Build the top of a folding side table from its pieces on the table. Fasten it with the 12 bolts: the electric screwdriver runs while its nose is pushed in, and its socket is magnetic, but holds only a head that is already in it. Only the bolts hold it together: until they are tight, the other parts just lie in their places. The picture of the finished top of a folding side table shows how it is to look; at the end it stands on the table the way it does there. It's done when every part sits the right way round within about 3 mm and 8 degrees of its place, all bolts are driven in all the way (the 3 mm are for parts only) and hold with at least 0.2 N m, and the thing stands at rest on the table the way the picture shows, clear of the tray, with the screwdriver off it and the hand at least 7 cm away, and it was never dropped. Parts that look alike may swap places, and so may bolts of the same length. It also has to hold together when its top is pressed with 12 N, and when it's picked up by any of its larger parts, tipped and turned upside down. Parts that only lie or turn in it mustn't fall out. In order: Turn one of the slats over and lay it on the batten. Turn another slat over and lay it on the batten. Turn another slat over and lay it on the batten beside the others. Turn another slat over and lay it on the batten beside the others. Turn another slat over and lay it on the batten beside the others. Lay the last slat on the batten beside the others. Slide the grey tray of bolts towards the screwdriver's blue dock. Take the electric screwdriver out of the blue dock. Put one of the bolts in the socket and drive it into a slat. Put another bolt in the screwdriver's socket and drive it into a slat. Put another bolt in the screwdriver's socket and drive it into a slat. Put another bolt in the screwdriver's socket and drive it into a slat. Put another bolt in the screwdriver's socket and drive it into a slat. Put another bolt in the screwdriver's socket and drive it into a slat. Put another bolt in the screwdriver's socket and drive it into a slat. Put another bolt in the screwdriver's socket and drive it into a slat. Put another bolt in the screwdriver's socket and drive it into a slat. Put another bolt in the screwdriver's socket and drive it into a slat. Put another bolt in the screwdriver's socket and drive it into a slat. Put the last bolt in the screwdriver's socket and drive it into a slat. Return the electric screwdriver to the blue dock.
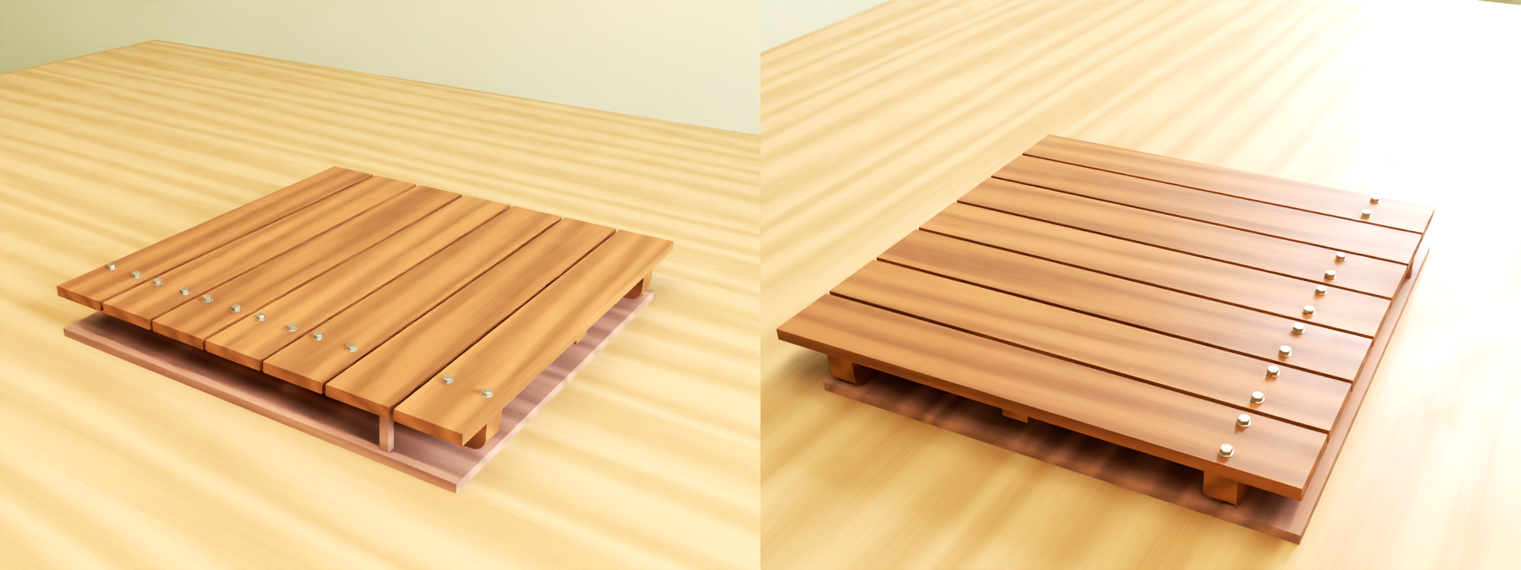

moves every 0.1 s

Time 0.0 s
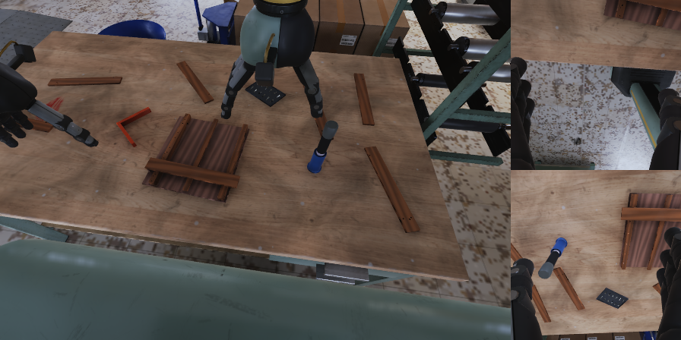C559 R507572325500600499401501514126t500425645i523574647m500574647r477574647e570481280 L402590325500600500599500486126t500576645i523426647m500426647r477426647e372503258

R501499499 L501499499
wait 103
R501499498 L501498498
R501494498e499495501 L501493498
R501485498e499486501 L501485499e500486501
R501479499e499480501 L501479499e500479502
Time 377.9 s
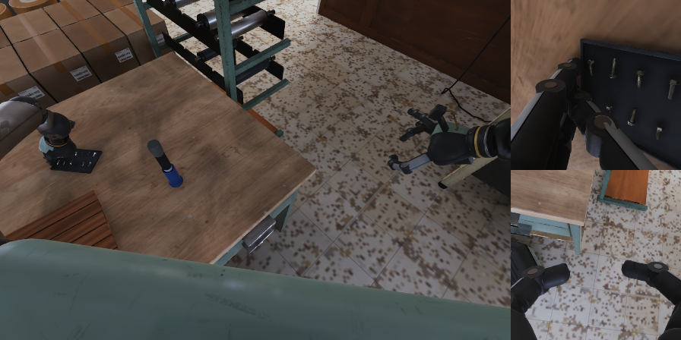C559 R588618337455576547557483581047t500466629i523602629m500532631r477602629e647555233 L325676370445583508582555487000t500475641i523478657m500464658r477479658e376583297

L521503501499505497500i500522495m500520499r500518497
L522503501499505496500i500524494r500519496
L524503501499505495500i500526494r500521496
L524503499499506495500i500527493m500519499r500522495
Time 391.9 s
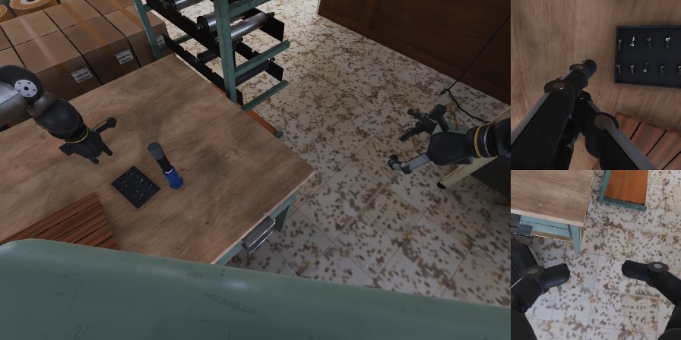C559 R588618337455576547557483581047t500466629i523602629m500532631r477602629e646556233 L381652354481597518568526431000t500475641i523491655m500464658r477491655e362572278

R500474498e500475502 L501474498e500476501
R500471499e500472502 L500471499e501473501
R500471499e500471502 L500471499e501473501
R500474499e500474502 L500474499e501476500
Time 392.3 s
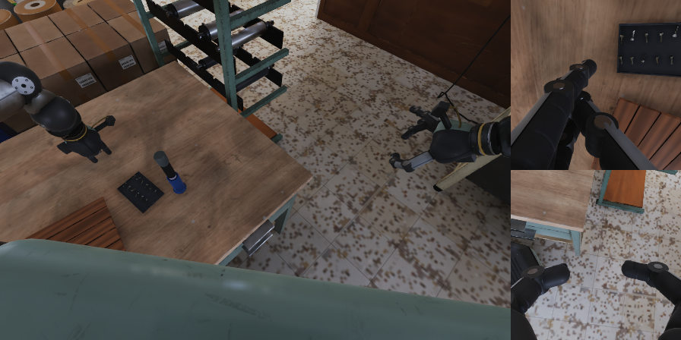C559 R588617337455576547557483580047t500466629i523602629m500532631r477602629e646553233 L381650354481597518568526431000t500475641i523491655m500464658r477491655e362569278

R500480499e500480502 L500480499e502482500
R500488499 L500487499
L500496499
hold
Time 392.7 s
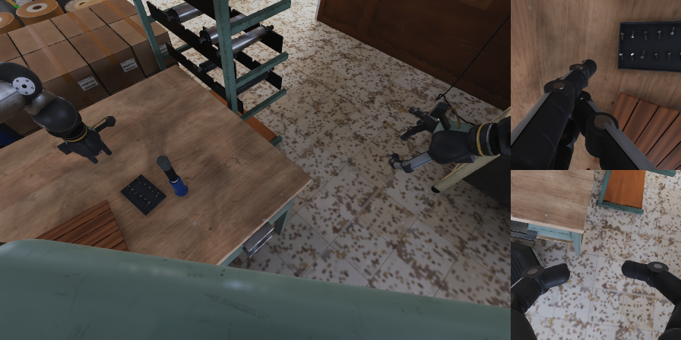C559 R588617337455576547557483581047t500466629i523602629m500532631r477602629e646554233 L381651354481597518568526431000t500475641i523491655m500464658r477491655e362570278

hold
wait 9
Rt500501500m500498500 L501499499
Rt500504500m500495500 L505497499501501498500
R500498498 L511495499502502495500
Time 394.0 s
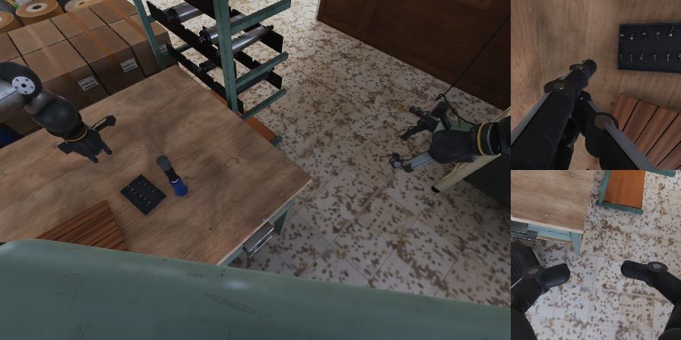C559 R588617337455576547557483581045t500467629i523602629m500530631r477602629e646554233 L382650355483597519568525431000t500475641i523491655m500464658r477491655e362570278

R500499498m500495500 L519492499504503492500
R501501499t500504500m500495500 L528490500505504488500
R501503499t500506500 L538487500506506484500
R500503499t500503499i500499501m500497499r500499501 L544485501508507481500
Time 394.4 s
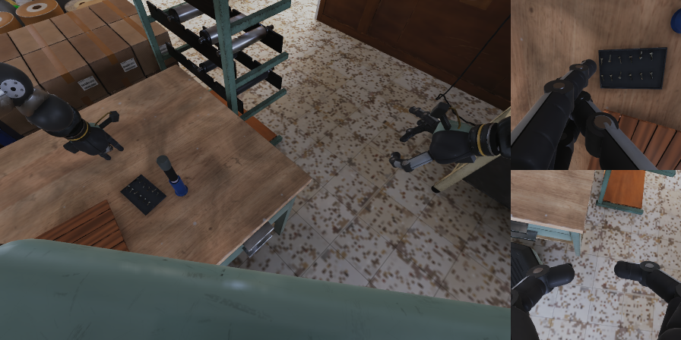C559 R588617337455576547557483581035t500472630i523602629m500524631r477602629e646554233 L394647355500597526567519428000t500475641i523491655m500464658r477491655e359564273

R500503498t500503498i500496504m500497498r500496503 L546485501509507480500
R500504498t500502499i500494505m500497499r500495504 L547485501509507480500
R500506499t500502499i500494505m500497499r500494505 L548485501509507480500
R500506499t500502500i500494505r500495504 L547486501509507480500
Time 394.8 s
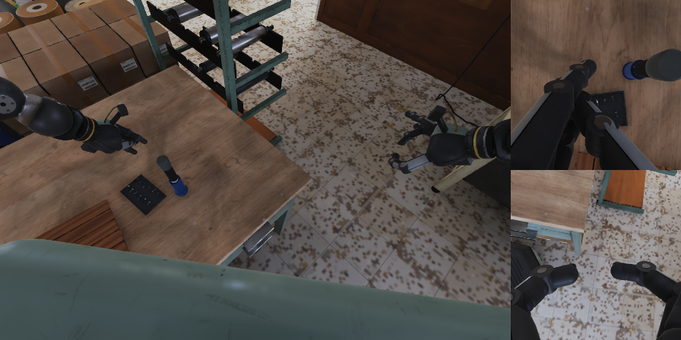C559 R588620337455576547557483581029t500475628i523597634m500521629r477598633e646554233 L415640356530588536564509423000t500475641i523491655m500464658r477491655e357555268

R500506499t500501500i500506495m500502501r500504497 L548487501509507480500
R500505499t500500501r500506495 L548487502509507480500
R500505499i500505495 L548486502510507480500
R500505499i500503497 L547487502510507480500
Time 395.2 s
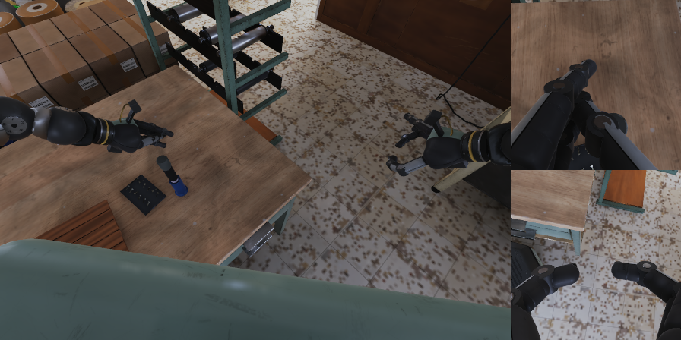C559 R588622337455576547557483581029t500475629i523601631m500522630r477601630e646555233 L436634357558570542557502418000t500475641i523491655m500464658r477491655e357554267

R500505499 L548487502510507480500
R500504499i500503498 L549487501510506480500
R500504499 L547486502510506480500
R500503499i500503497 L547487502510506480500
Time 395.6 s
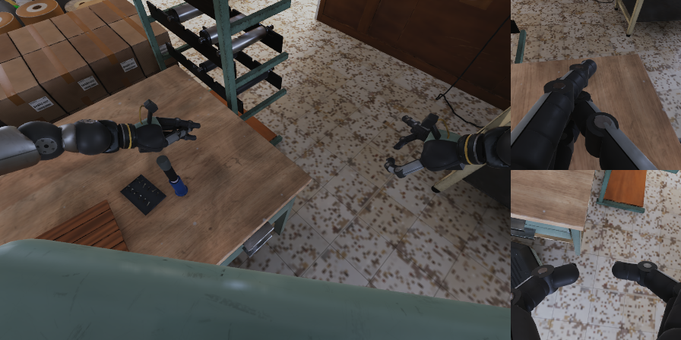C559 R588625337455576547557483581030t500475629i523601631m500523630r477602629e646555233 L458628358579544543548499412000t500475641i523491655m500464658r477491655e359566270

R500503499 L547488501510506481500
R500502499i500501499 L544488501509505482500
R500502499 L539489501508504484500e516539511
L532491500507503487500
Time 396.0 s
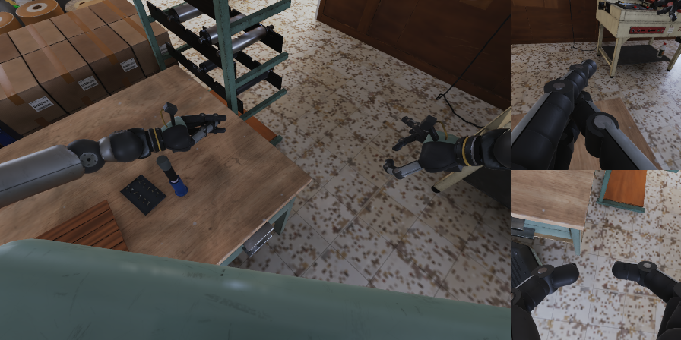C559 R588626337455576547557483581030t500475629i523603629m500523630r477602629e646555233 L477623359590516540541499409000t500475641i523491655m500464658r477491655e365584274

R500501499 L525493500506503490500
L519495500504502492500
R499500498 L513496499503501494500
R499500498 L509497499502501496500
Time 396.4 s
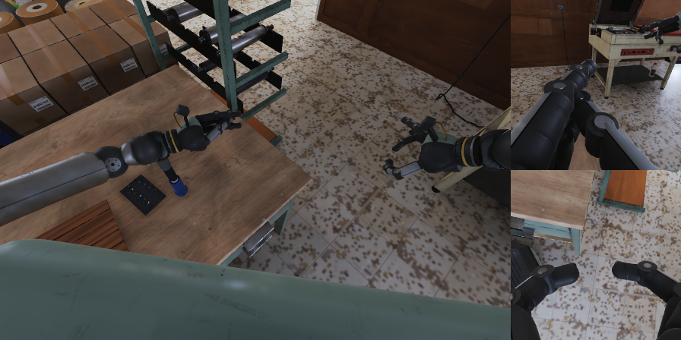C559 R588626337455576547557483581030t500475629i523603629m500523630r477602629e646555233 L486620359593501538538500407000t500475641i523491655m500464658r477491655e370594277

hold
hold
L499499499
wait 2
B500500503
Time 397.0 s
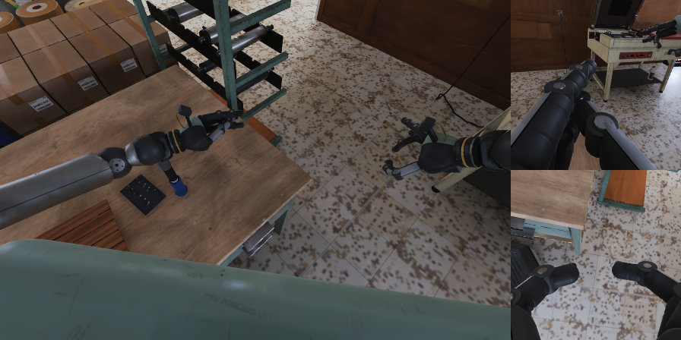C559 R588626337455576547557483580030t500475629i523603629m500523630r477602629e646555233 L488620359593500537537500407000t500475641i523491655m500464658r477491655e371595277

B500500513
B500500527
B500500541
B500500552
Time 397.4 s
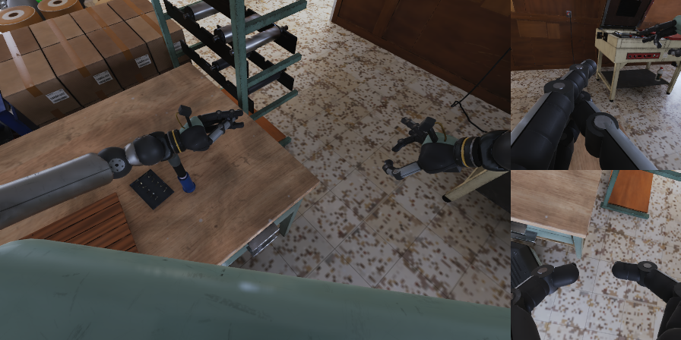C559 R588626337455576547557483580030t500475629i523603629m500523630r477602629e646555233 L488619359593500537537500407000t500475641i523491655m500464658r477491655e370595277

B500500562
B500500568
B500500572
R500499499 B500500575
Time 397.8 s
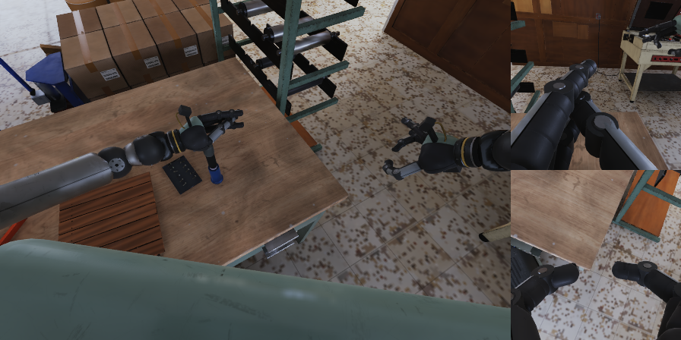C559 R588626337455576547557483581030t500475629i523603629m500523630r477602629e646555233 L488620359593500537537500407000t500475641i523491655m500464658r477491655e371595277

B500500572
B500500566
B500500558
B500500549
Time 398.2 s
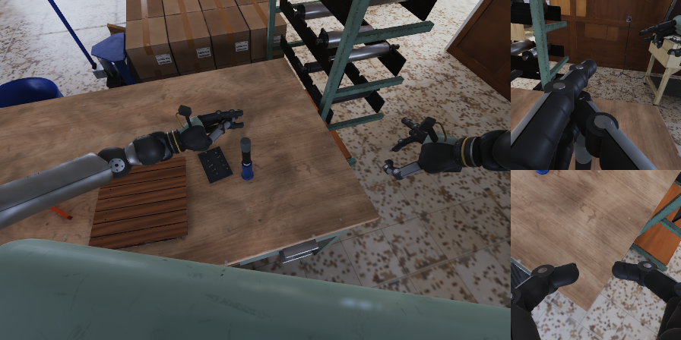C559 R588626337455576547557483581030t500475629i523603629m500523630r477602629e646555233 L488620359593500537537500407000t500475641i523491655m500464658r477491655e371595277

B500500537
B500500523
hold
hold
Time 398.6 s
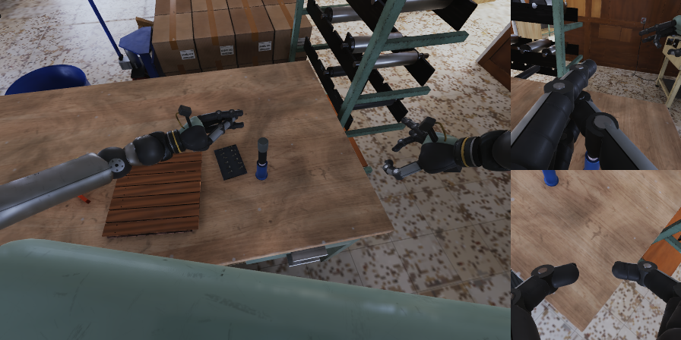C559 R588626337455576547557483581030t500475629i523603629m500523630r477602629e646555233 L488620359593500537537500407000t500475641i523491655m500464658r477491655e371595277

hold
hold
hold
hold
hold
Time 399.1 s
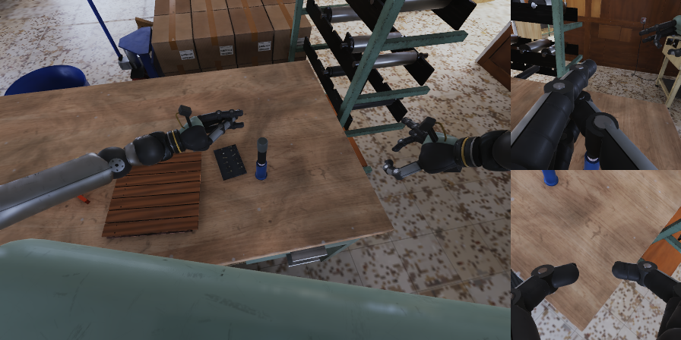C559 R588626337455576547557483580030t500475629i523603629m500523630r477602629e646555233 L488620359593500537537500407000t500475641i523491655m500464658r477491655e371595277

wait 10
Lt500493495i500497500m500523498r500497500
Lt500516508i500482502m500508500r500482502
Lt500549515i500459500m500490499r500466501
Lt500579509i500450495m500467492r500448494
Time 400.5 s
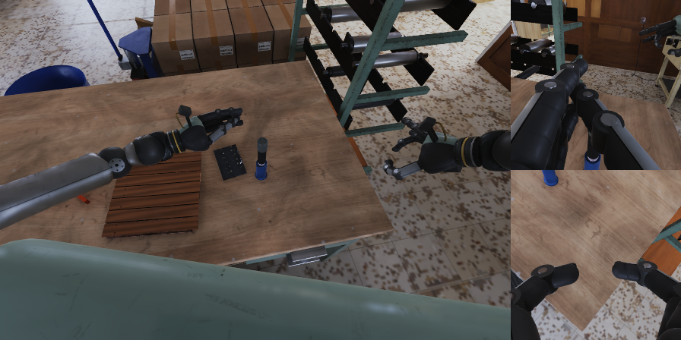C559 R588626337455576547557483580030t500475629i523603629m500523630r477602629e646555233 L488620359593500537537500407003t500489648i523476657m500467658r477476657e371595277

Lt500582500i500455492m500461490r500452491
Li500472492r500467491
Li500481493m500483493r500481493
Lt500520492
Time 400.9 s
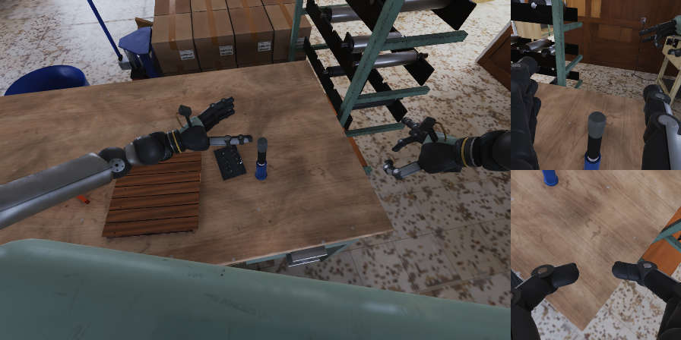C559 R588626337455576547557483581030t500475629i523603629m500523630r477602629e646555233 L488620359593500537537500407112t500561651i523434650m500432649r477432649e371595277

Lm500496498
hold
hold
hold
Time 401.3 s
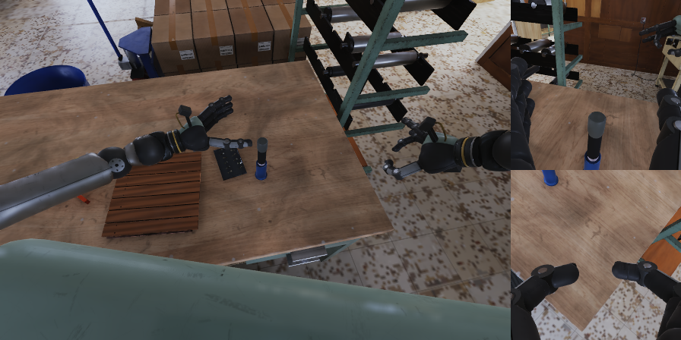C559 R588626337455576547557483580030t500475629i523603629m500523630r477602629e646555233 L488620359593500537537500407126t500575645i523426647m500427647r477426647e371595277

hold
hold
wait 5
L501503499
L502508500
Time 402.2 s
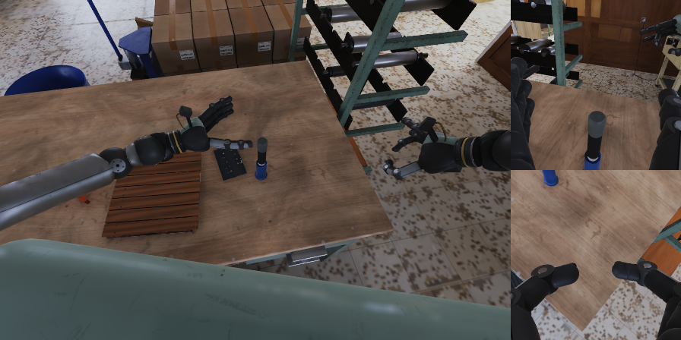C559 R588626337455576547557483580030t500475629i523603629m500523630r477602629e646555233 L488621359593500537537500407126t500576645i523426647m500427647r477426646e371595277

L504517501
L506525501
L508534501
L510542502
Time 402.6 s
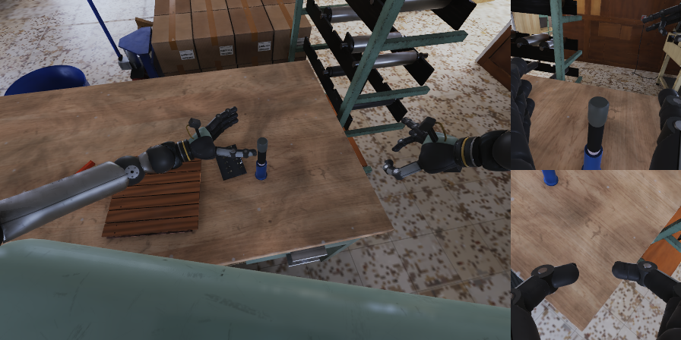C559 R588626337455576547557483580030t500475629i523603629m500523630r477602629e646555233 L491633361593499537537500407126t500576645i523426647m500427647r477426646e376602278

L511545503
L513545503
L516542505
L521538507e529520513
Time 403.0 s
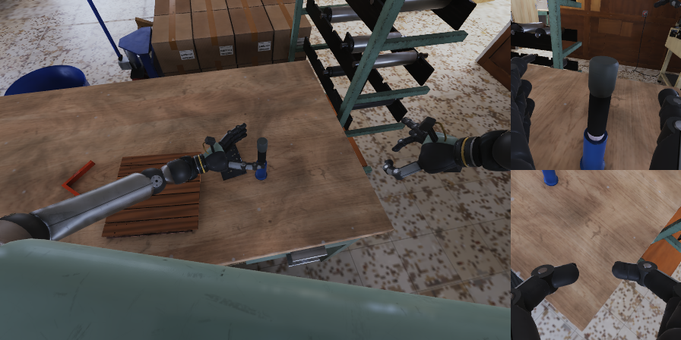C559 R588626337455576547557483580030t500475629i523603629m500523630r477602629e646555233 L498653363593499537537500407126t500576645i523426647m500427647r477426646e386613280

L528523510
L534509512
L534501513
L531499512
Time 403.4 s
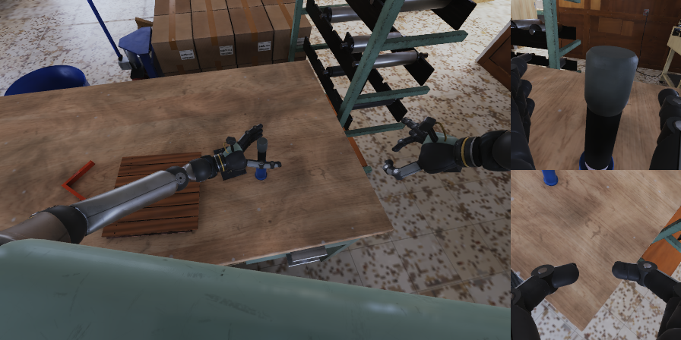C559 R588627337455576547557483580030t500475629i523603629m500523630r477602629e646555233 L510657367593499537537500407126t500576645i523426647m500427647r477426646e399619287

L525499510
L519499508
L514499505
L511498504
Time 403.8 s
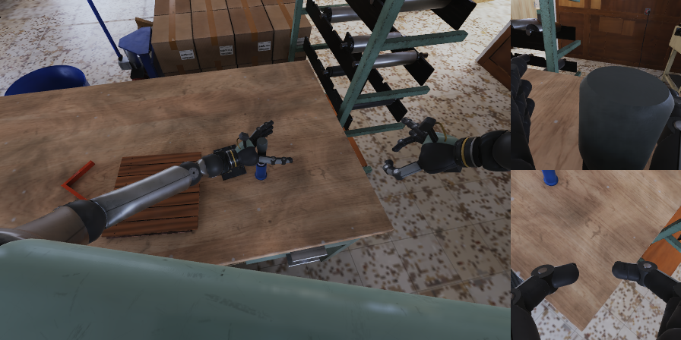C559 R588627337455576547557483580030t500475629i523603629m500523630r477602629e646555233 L520657372593500537537500407126t500576645i523426647m500427647r477426646e406621291

L508499503
L505499502
L502499501
hold
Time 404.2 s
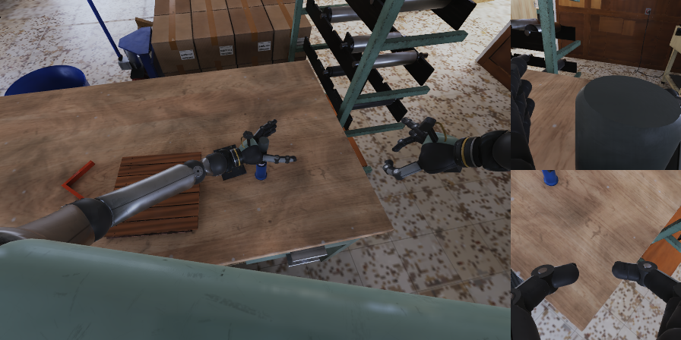C559 R588626337455576547557483580030t500475629i523603629m500523630r477602629e646555233 L523657373593500537537500407126t500576645i523426647m500427647r477426646e409622292

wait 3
Lt500498501i500506502m500505502r500506502
Lt500484505i500555504m500555504r500556504
Lt500462507i500603470m500603471r500603471
Lt500436499i500605418m500605418r500606418
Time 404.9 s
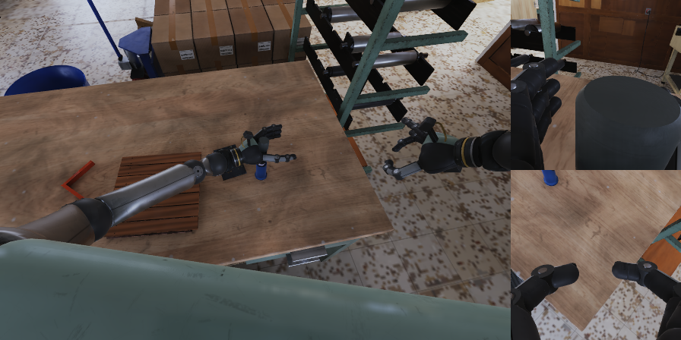C559 R588626337455576547557483580030t500475629i523603629m500523630r477602629e646555233 L523657373593500537537500407069t500563649i523476651m500476651r477476651e409622292

Lt500438492i500548380m500549380r500550380
Lt500454488i500486395m500486394r500487393
Lt500462487i500465440
Lt500467487i500467465r500469469
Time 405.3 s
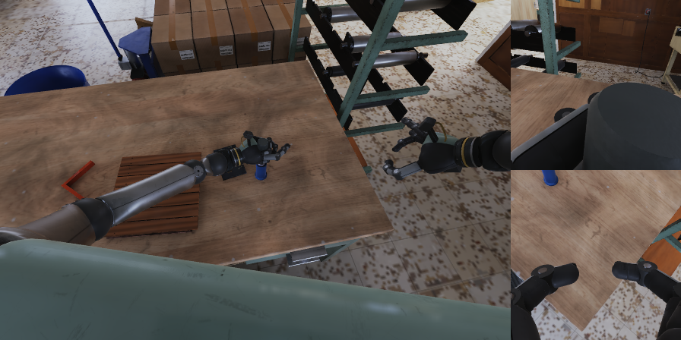C559 R588627337455576547557483581030t500475629i523603629m500523630r477602629e646555233 L523657373593499537537500407000t500520646i523533554m500529596r477535550e409622292

Lt500473488i500468466r500466469
Lt500476491i500465465r500462468
Lt500479493i500462465m500484426r500459468
L498496498t500479493i500459465m500482426r500456469
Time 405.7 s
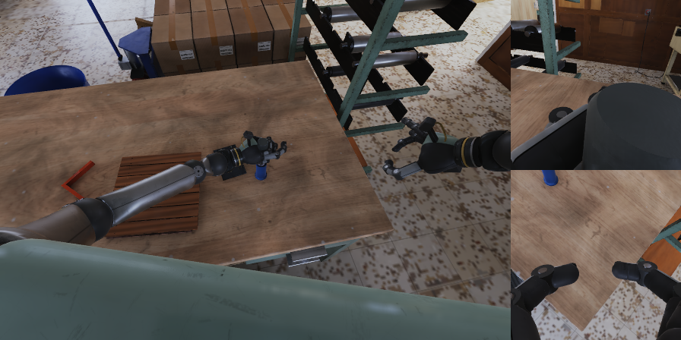C559 R588627337455576547557483581030t500475629i523603629m500523630r477602629e646555233 L523657373593499537537500407000t500511640i523532554m500524595r477535549e409622292

L498491498t500479493i500458466r500453469
L498485499t500478492r500453470
L498480499t500477492m500484427
L499473499t500477491e489490505
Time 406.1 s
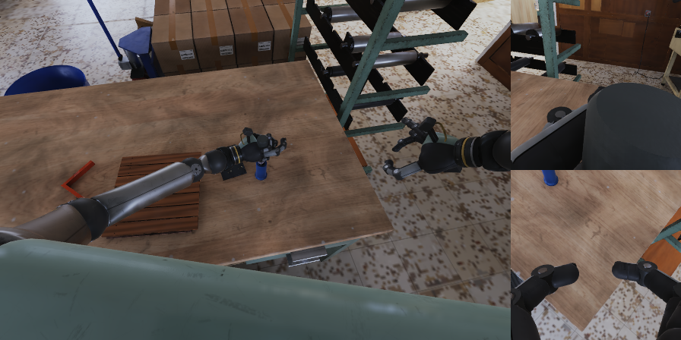C559 R588626337455576547557483580030t500475629i523603629m500523630r477602629e646555233 L523653372593499537537500407000t500507639i523531554m500521594r477534549e407621292

L499467499t500476491
L499460499t500476490
L499457499t500476490
L500455500
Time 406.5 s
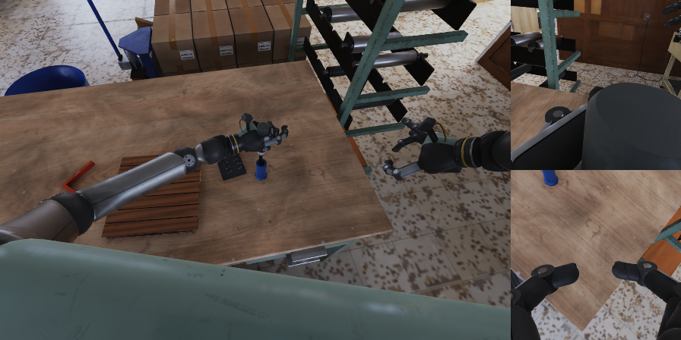C559 R588627337455576547557483581030t500475629i523603629m500523630r477602629e646555233 L523636372593499538538500407000t500502639i523531554m500519594r477534549e401617293

L501455502500498500500
L505457505499492501500e498495506
L510458508499487501500t500479490
L511463509499485500500t500479489
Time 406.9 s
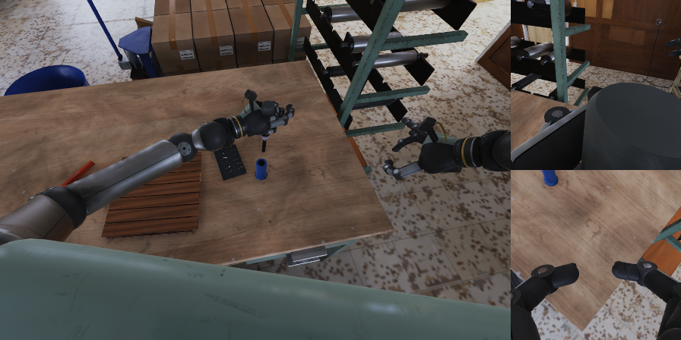C559 R588626337455576547557483581030t500475629i523603629m500523630r477602629e646555233 L525617375588500547547500412000t500501639i523531554m500518593r477534549e400615295

L510469509499485499500
L509475508499487500500t500479489m500493430e517507505
L507480507499489500500t500482491m500491441
L504486504499492500500m500492443
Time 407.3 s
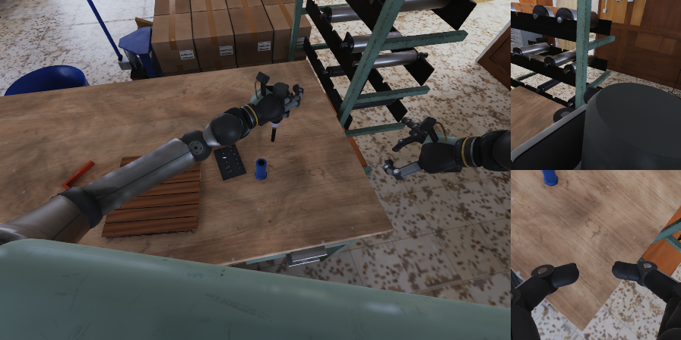C559 R588626337455576547557483580030t500475629i523603629m500523630r477602629e646555233 L529607379579500562562498421000t500497637i523531554m500517580r477534549e407618296

L502491502499495500500m500494440
Lm500492443
Lm500492442
Lt500483491m500490441
hold
